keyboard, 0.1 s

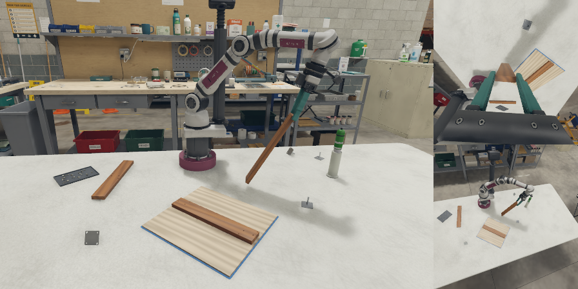R 268 221 861, -29 96 4, -13 0 -99, 46. Camera 1278, 1 36 93, 100 -2 0

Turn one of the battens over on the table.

> d5 f8 s1 j1 x10
